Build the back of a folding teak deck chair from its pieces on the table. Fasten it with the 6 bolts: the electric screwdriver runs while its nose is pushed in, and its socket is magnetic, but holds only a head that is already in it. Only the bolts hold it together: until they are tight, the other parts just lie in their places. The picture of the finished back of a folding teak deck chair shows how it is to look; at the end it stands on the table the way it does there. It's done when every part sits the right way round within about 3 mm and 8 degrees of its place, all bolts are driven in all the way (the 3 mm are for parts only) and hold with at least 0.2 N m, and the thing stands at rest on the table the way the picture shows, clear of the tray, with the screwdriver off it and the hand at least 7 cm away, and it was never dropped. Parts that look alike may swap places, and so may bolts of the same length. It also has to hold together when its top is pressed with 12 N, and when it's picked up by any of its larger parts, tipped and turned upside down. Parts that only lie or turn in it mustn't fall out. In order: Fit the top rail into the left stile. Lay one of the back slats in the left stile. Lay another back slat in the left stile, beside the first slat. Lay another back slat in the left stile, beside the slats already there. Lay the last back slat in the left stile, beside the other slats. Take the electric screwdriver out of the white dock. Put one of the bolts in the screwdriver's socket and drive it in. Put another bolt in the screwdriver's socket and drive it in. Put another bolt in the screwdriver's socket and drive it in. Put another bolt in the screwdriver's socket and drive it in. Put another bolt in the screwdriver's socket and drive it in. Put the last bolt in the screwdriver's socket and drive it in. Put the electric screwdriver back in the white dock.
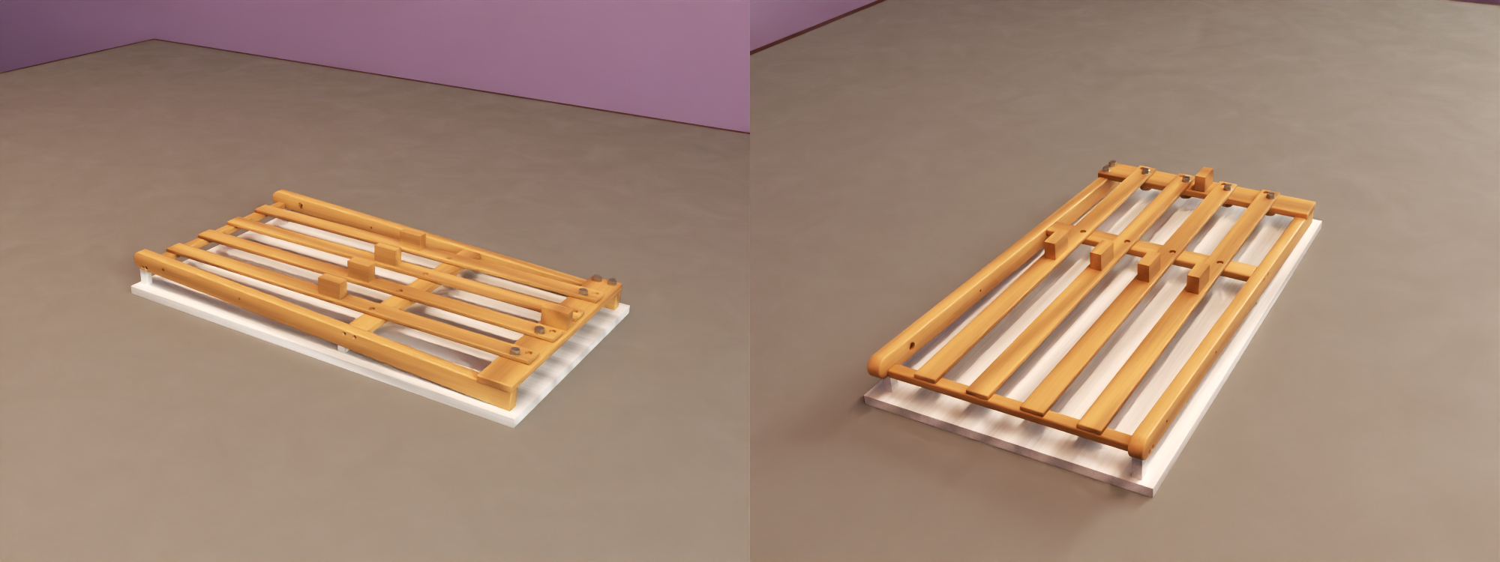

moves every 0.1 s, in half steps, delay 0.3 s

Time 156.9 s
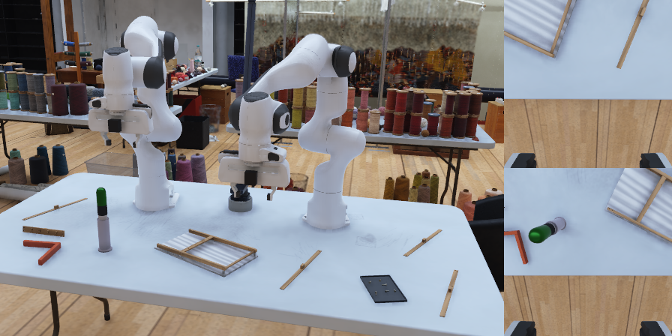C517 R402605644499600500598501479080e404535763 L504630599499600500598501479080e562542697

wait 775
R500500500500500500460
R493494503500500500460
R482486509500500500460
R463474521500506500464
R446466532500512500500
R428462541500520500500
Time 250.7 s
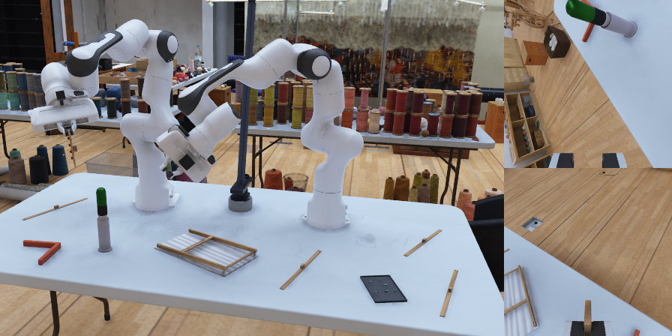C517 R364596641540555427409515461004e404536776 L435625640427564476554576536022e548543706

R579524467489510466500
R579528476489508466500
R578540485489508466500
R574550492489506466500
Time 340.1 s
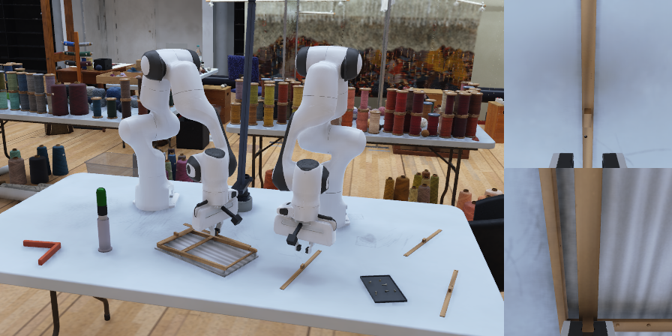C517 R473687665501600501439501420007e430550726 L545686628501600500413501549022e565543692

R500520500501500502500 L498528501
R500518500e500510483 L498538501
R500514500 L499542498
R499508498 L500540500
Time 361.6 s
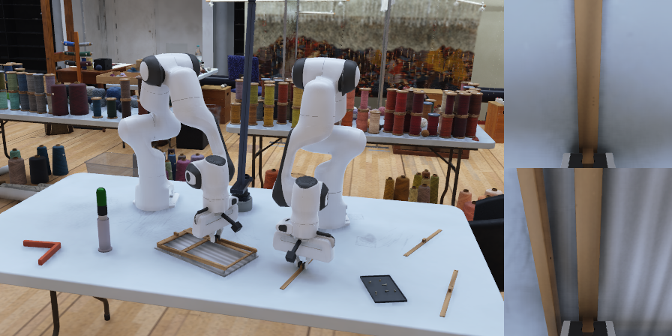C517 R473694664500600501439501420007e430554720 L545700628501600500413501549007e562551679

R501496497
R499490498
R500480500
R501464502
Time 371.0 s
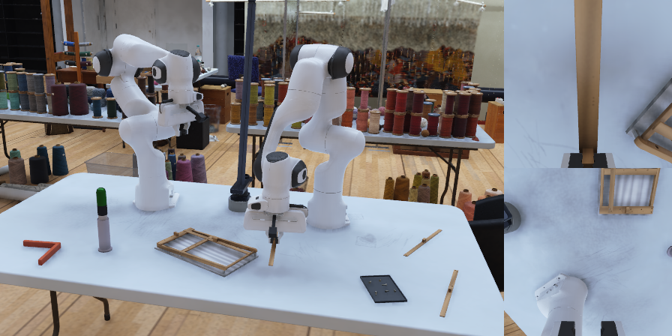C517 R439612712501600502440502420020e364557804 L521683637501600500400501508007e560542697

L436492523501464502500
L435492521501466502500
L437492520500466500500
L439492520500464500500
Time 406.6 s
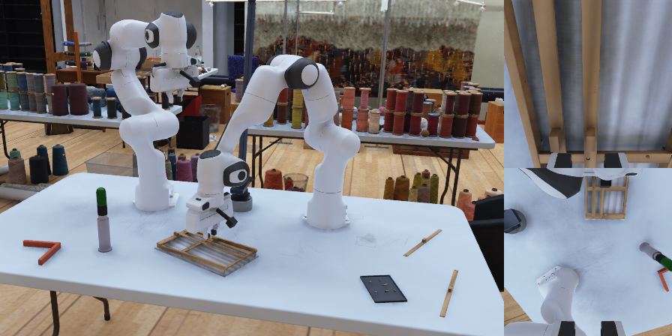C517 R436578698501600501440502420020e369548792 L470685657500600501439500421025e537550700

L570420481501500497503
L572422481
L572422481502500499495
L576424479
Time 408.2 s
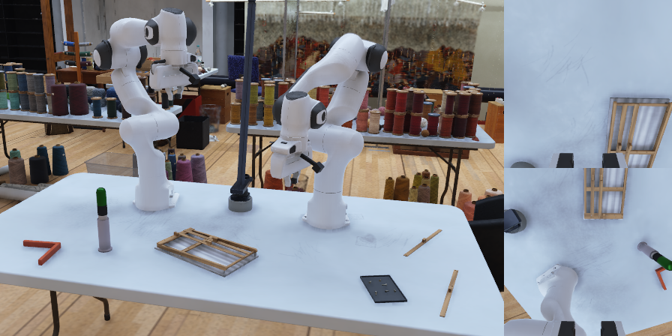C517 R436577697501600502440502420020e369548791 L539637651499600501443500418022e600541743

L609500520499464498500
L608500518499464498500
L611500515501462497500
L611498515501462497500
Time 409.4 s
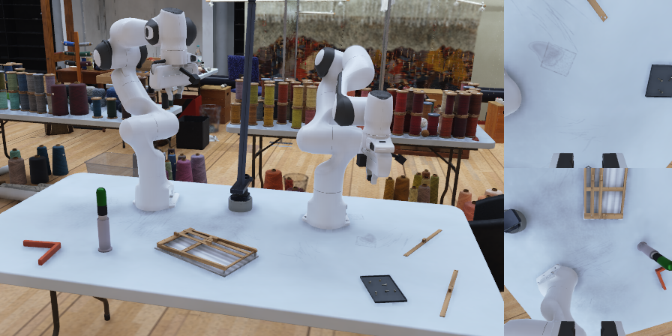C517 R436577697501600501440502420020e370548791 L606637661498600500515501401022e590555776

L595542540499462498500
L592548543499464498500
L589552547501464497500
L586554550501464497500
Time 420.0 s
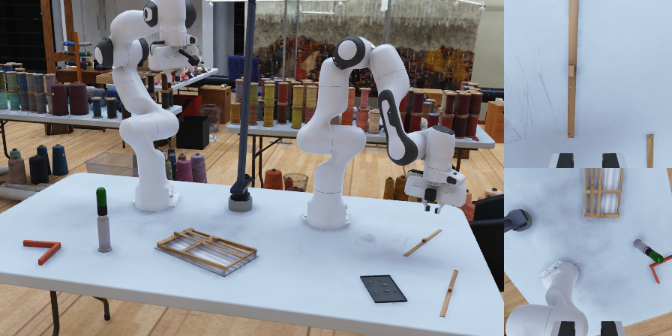C517 R436559697501600501440502420020e373545788 L660667667499600500580501440022e596538725

R499472498 L488518391500486500500
L488518393500488500500
R500498500 L491518394500492500500
L493518393
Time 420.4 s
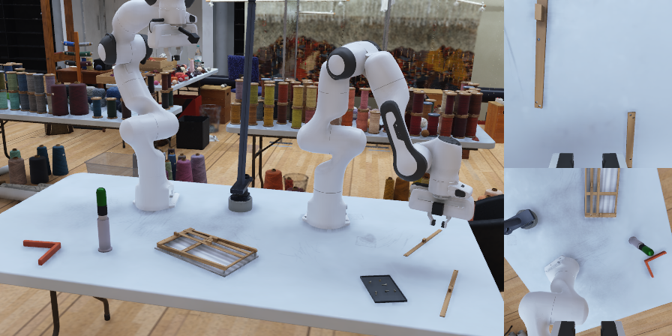C517 R436544697501600501440501420020e377542782 L658670648500600500585500447022e588541696

L495520394
L495520393497500499500e490550437
L493524400
L492530409
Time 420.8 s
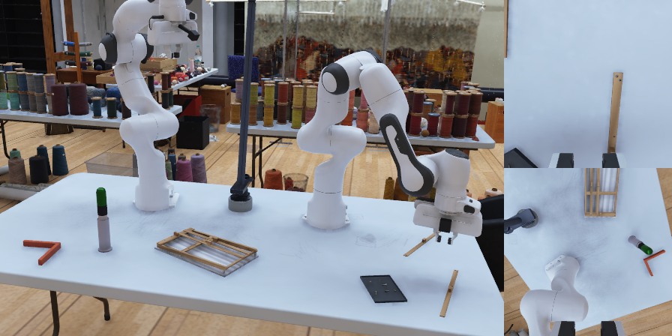C517 R436542697501600501440502420020e378541782 L655675623499600501589501454022e584550678

L495536433
L497536465
L503526490
L504510500
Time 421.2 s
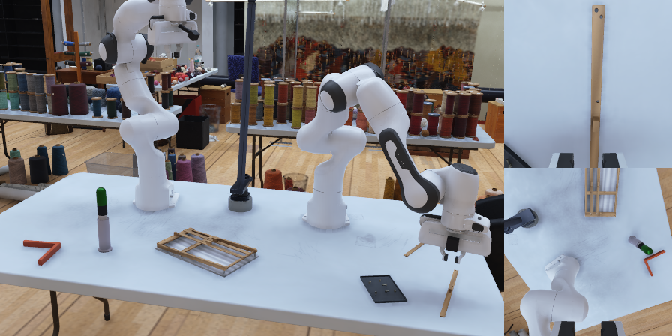C517 R436542697501600501440501420020e378541782 L653681602500600501589501454022e582561665

hold
hold
L503498501
hold
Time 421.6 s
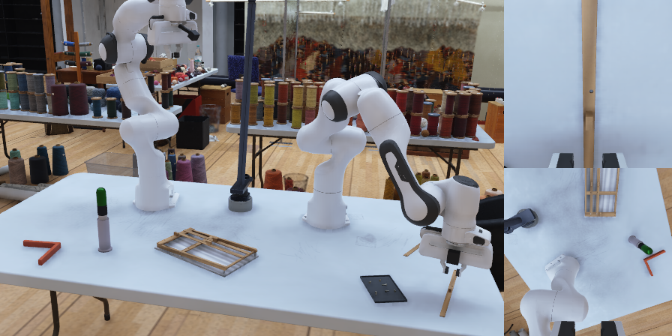C517 R436542697501600501440502420020e378541782 L653687597500600500589500454022e583566661

hold
hold
hold
hold
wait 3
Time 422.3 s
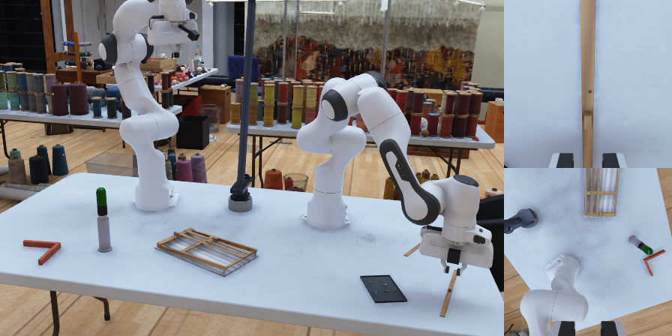C517 R436542697501600502440502420020e378541782 L653686597500600500589500454022e583566661

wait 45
L500504500
L500508500
L500516500
L499524498
L499536498
L499542498
L500540500e502526482
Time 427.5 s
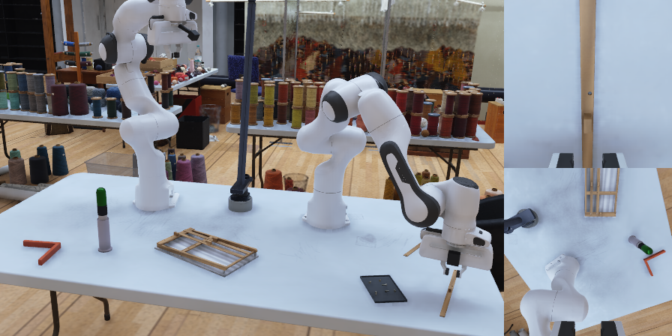C517 R436542697501600501440502420020e378541782 L653688597500600500589500454022e583566661

L500534500
L499524498
L502514499
L500508500
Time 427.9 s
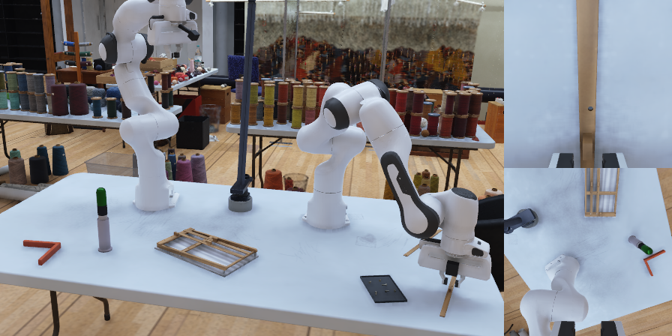C517 R436542697501600501440502420020e378541782 L653697597500600500589500454022e585571657

L500506500
L498506501
hold
hold
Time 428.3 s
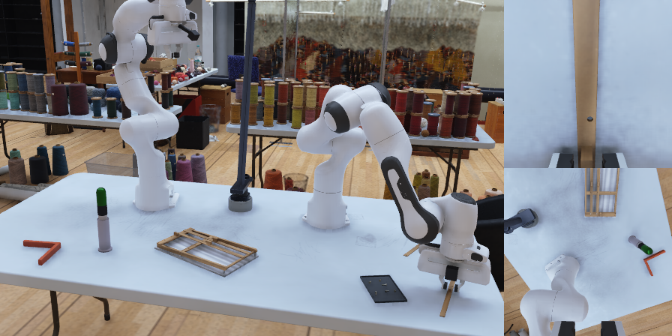C517 R436542697501600501440502420020e378541782 L653700596500600500589500454022e585574656

L500500500500500500478
hold
hold
hold
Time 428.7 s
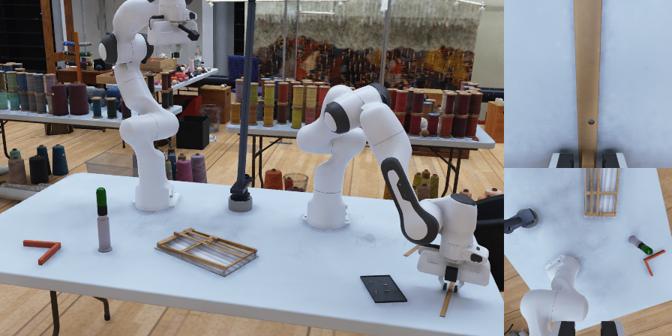C517 R436542697501600502440502420020e378541782 L653700597500600500589500454022e585574655

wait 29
R499494503 L500494500
R498484507 L500488500
R497466514 L497470499
R492452518 L494450500
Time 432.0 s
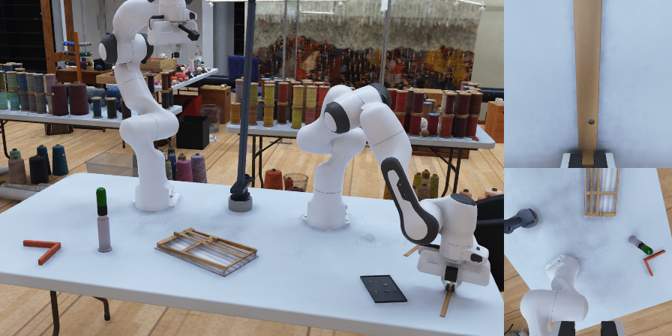C517 R436542697501600502440502420020e378541782 L653700597500600500589500454007e585574655

R489436526 L472438506
R487424533 L442442516
R487416537 L412458522
R485414538 L399472527e448454544
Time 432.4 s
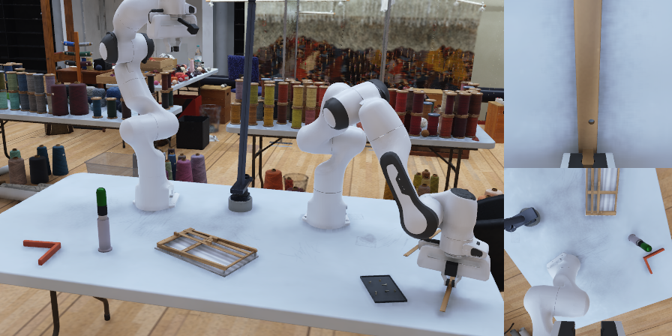C517 R435535700501600501440502420020e379541781 L652694596500600499589500454007e584570658

R487422533 L396486530
R489432526 L397492532
R494452517 L398494531
R496468512 L394494531
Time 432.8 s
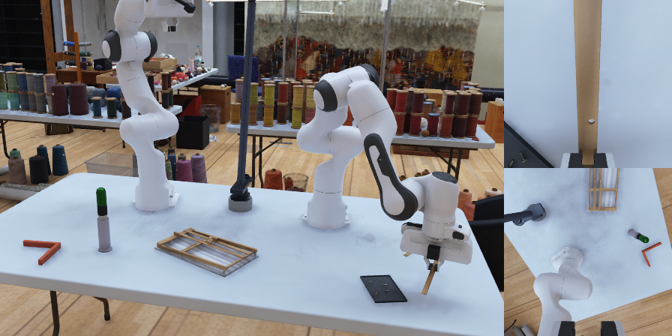C517 R432519707501600501440501420020e383539776 L637685601500600499589499454007e576559667

R498484507 L395496533
R499494503 L397496534
L397498534e474478543
L397496534
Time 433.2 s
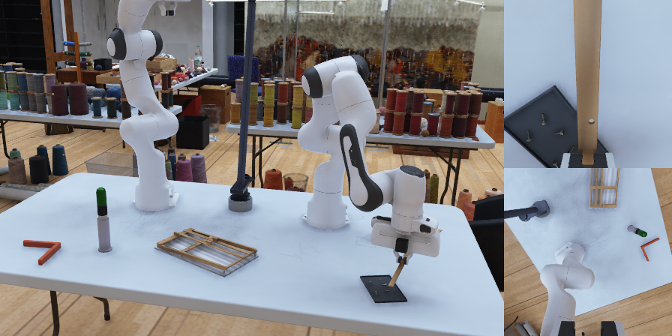C517 R430507711501600501440501420020e390537771 L615683607500600499589500454007e569551677

L397498532
L395498528501496502500
L393498529503488501500
L395496528500478500500
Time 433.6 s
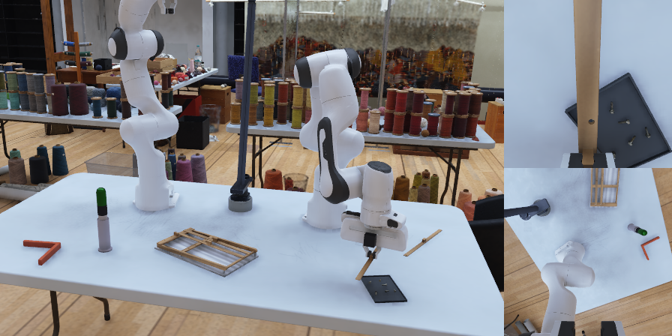C517 R430507712501600501440502420020e391536770 L594682614500600499589500454007e564546686

L395494528500470500500
L397496527501464502500e476494531
L398496529501464502500
L394496531500464500500
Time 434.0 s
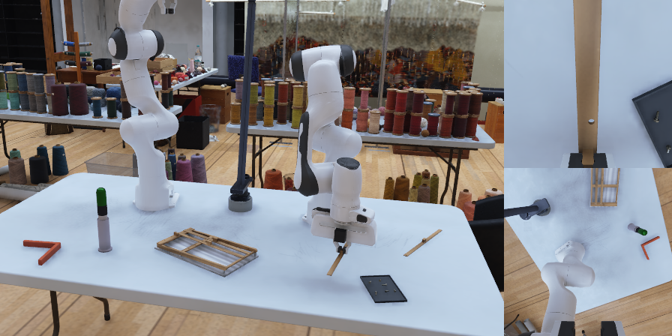C517 R430507712501600502440502420020e391536769 L572681620500600500593500462007e560543694

L394492531500462500500
L394492531501462502500
L396494530501464502500
L395496528500464500500
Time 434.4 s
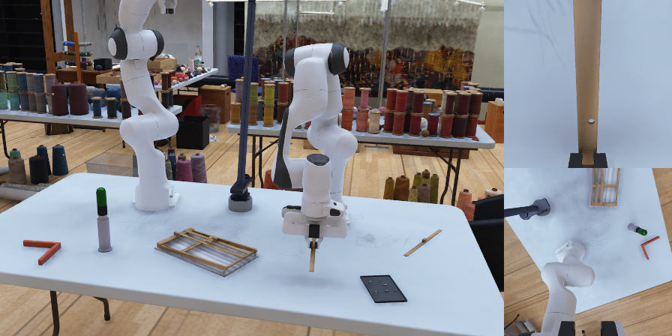C517 R430507712501600502440502420020e391536769 L550681626500600499599500489007e556542700

L397498527500464500500
L398498529501464502500e456512526
L396498532501462502500
L395496533500462500500
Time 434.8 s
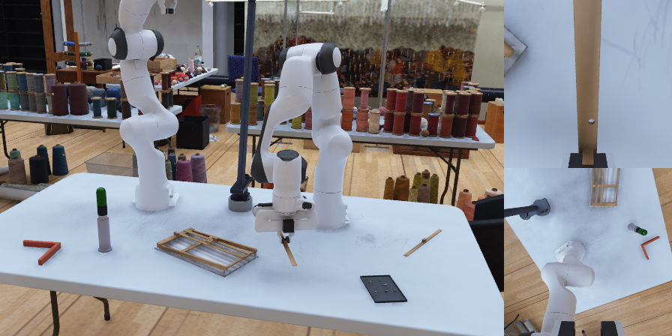C517 R430507712501600502440502420020e391536769 L528679632500600499599500517007e550543705

L395494533500464500500
L396492532501464502500
L398494529501464502500
L395496528500464500500
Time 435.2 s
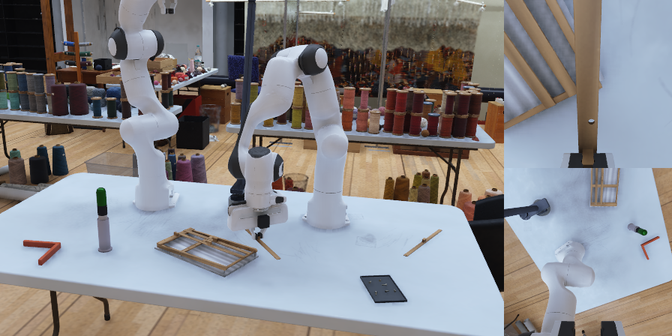C517 R430507712501600502440502420020e391536769 L506679638500600499590500544007e541545711

L395500528498464501500e449530535
L399504529499468503500
L410520527501476502500
L423538524501486502500
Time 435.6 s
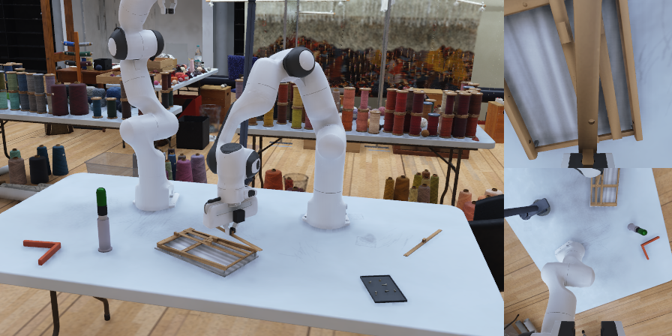C517 R430507712501600502440502420020e391536769 L484678645501600500575500567007e532549717

L453546516
L481544505499498503500
L499528498
L504514499
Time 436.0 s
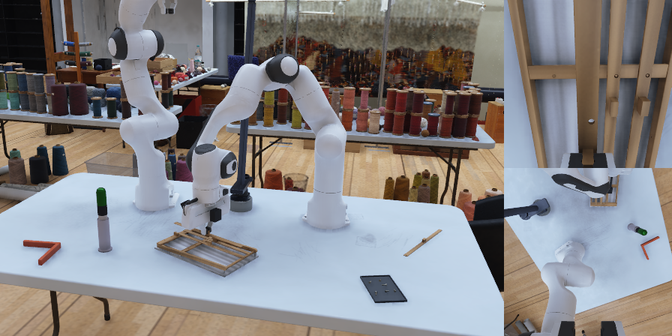C517 R430507712501600501440502420020e391536769 L465682650501600500561500579007e522558722

hold
hold
hold
hold
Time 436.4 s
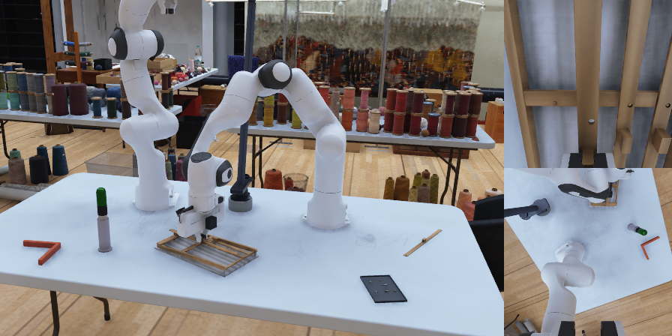C517 R430507712501600501440502420020e391536770 L462688651500600499560501580007e518562721

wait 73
L500504500
L500510500
L500516500502502499500
L500520500
L500518500
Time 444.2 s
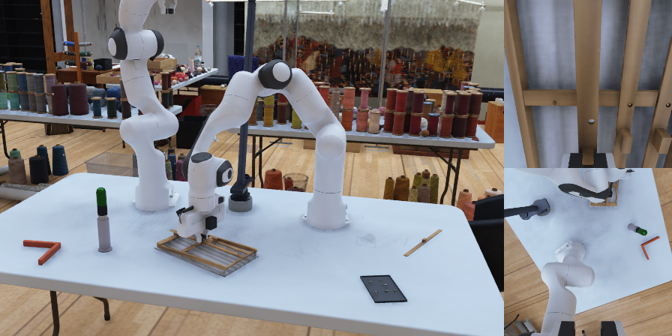C517 R430507712501600501440502420020e391536770 L462688651500600499560501580007e518562721

L501512502
L500506500
L500506500
L500504500
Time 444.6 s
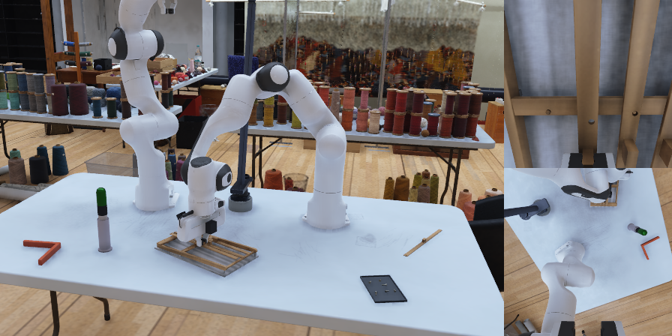C517 R430507712501600501440502420020e391536770 L462692651500600500561500579007e516564720

L501504502
hold
L500502500
L499502498
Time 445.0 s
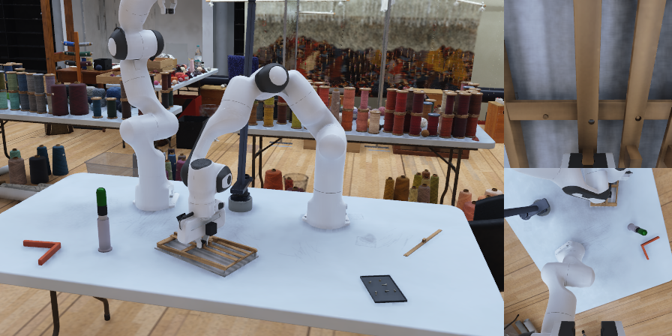C517 R430507712501600501440502420020e391536770 L462693651500600500561500579007e515565720

hold
L502500499
L503500501
L503502501
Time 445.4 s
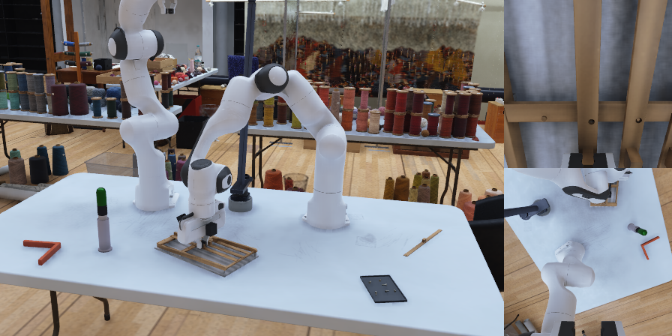C517 R430507712501600502440502420020e391536770 L462694651500600500561500579007e515565720

L501502504
L500504504
L497504503
L496506501
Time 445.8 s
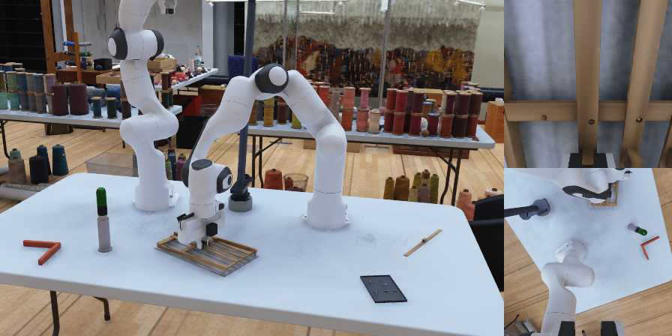C517 R430507712501600502440502420020e391536770 L463694651500600500561500580007e515565719

L497504499
L499504498
L503504497
hold
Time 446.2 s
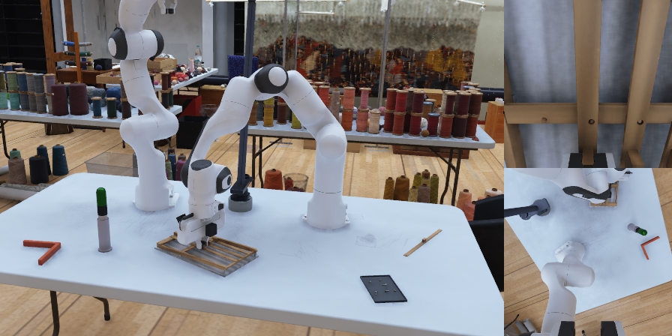C517 R430507712501600501440502420020e391536770 L462694651500600500561500580007e515565719

L504504500
hold
L501506504
hold
L500506504
L499506503
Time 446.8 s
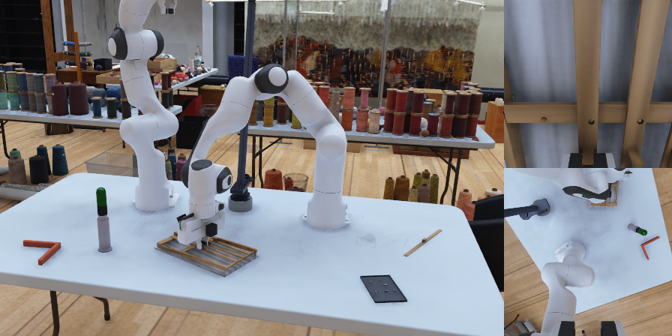C517 R430507712501600501440502420020e391536770 L462694651500600499561501579007e515565719

L501506502
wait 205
R499506496500500500536 L501506502500500500515
R494520491 L501506502500500500513
R487538484500504500500 L500504500
R477560475500512500500
R470576467500520500500
R466582464498530501500
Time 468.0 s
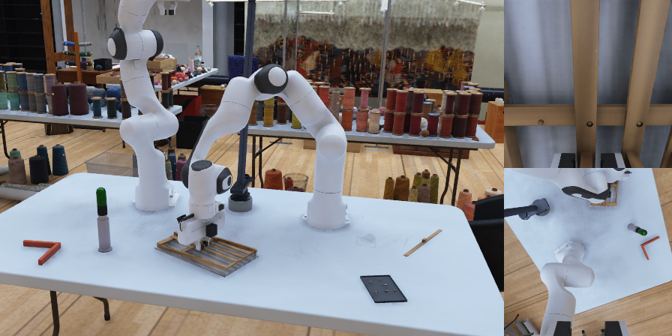C517 R430508711500600502440502420033e389537771 L463695651500600500561500579022e514565719

R466580462497536499500 L500496500
R465578464497540499500 L500492500
R463576467497540499500 L502480499500500500505e508490510
R465576466497538499500 L506460498
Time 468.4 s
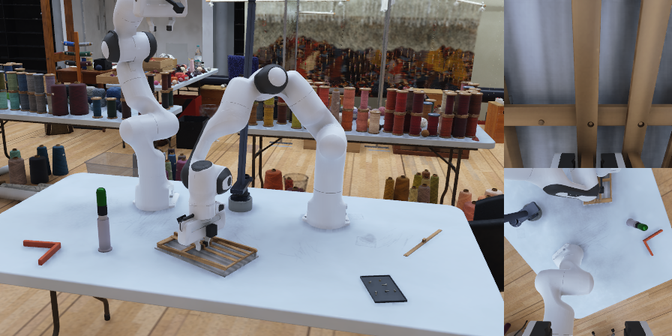C517 R424523704500600502430501429056e381540779 L463695651500600500561500579020e515565719

R465576464497538499500 L521448488
R466576464497538499500 L549452466500502500500
R467576466497538499500 L575466449501504497500
R468578467498540501500 L586480441501508497500
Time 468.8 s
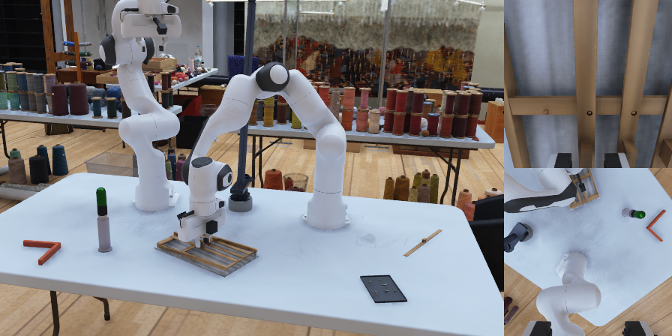C517 R418537698500600502414501449056e377543787 L463692651500600500561501579025e517563721

R469580469498540501500 L588492440500514500500
R469578469497538499500e513504523 L588498440500520500503e521488466
R466578468497538499500 L589498442500522500500
R464576469498540501500 L592498445500524500495
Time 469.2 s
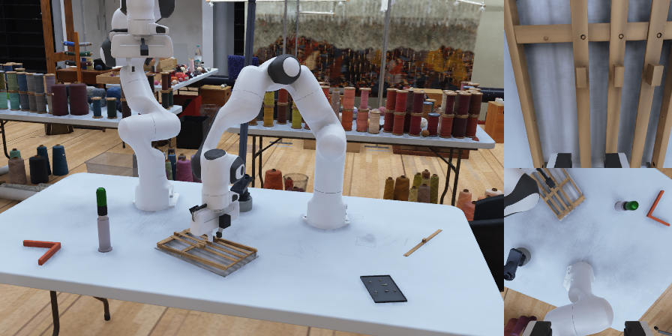C517 R411555690501600501403501478056e377545792 L476683642500600500564500577025e524556717

R465576471498540501500 L596498450500524500500
R467576470497538499500 L597498462500524500500
R466580468497538499500 L601500473499524498500
R465582464500538500500 L607500482499524498500e536484482
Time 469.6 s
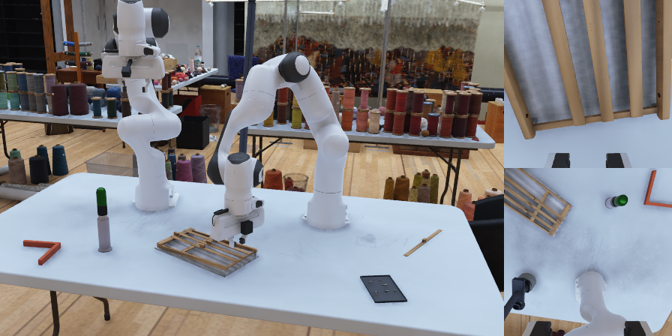C517 R404571683501600501400501506056e380545795 L495682630500600500575500566023e529553709

R465580464498538501500 L609500492500526500500
R465578466498538501500 L610498502500524500500
R465578466498540501500 L609498509500524500500
R465580466498540501500 L608500513499524498500
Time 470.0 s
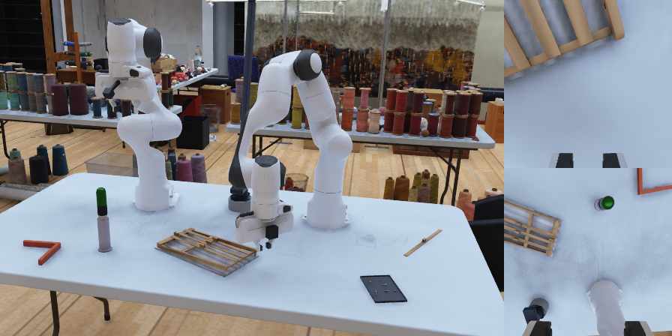C517 R397587677501600500406501533056e383544794 L516682624500600500586500550022e537549703

R467580466498538501500 L606498514499524498500
R468580467498538501500 L605498517500524500500
R470582467498538501500 L603498518500524500500
R467584466498538501500 L604500519501524497500
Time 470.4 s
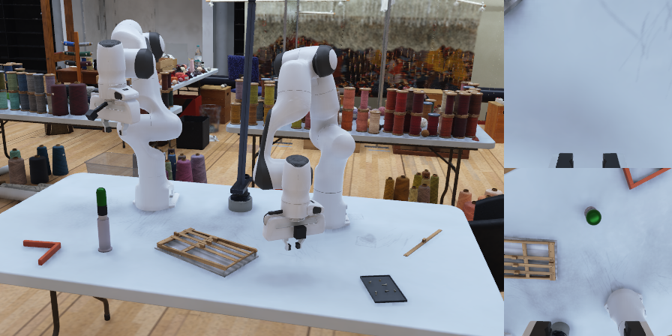C517 R390603669501600500419501558056e387541789 L539682625499600499594501533022e549545700

R468588467498532501500 L605500517501524497500
R471590470498522501500 L605498515500526500500e543492500
R480578478498512501500 L606496512500526500500
R489560487 L608498512500524500500
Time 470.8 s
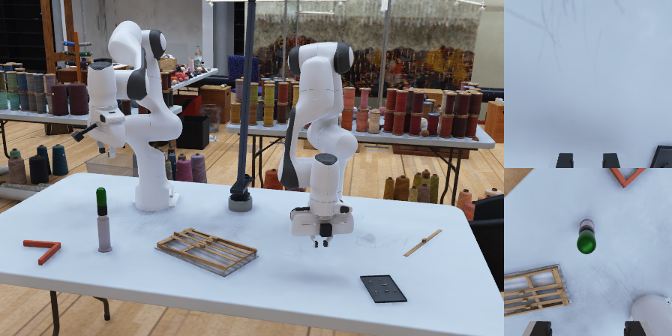C517 R384620662501600499437501578056e390538778 L561681629500600500599501515022e561541700

R494536496 L610500513499522498500
R497516499 L610500517499524498500
L609500520500524500500
L608502522500524500500
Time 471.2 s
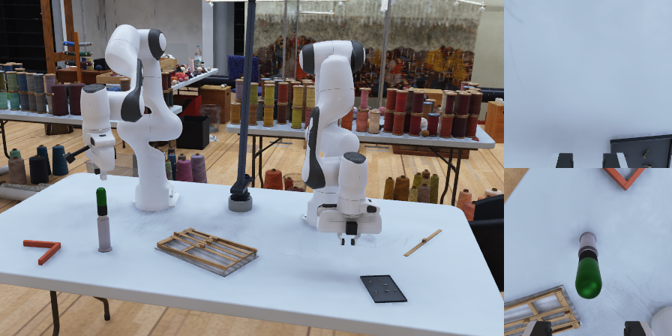C517 R379636658501600499446501584056e392536766 L584681632499600500600501495022e571539700

L606502525501524497500
L605502532501524497500
L600500541499524498500
L595500551500524500500
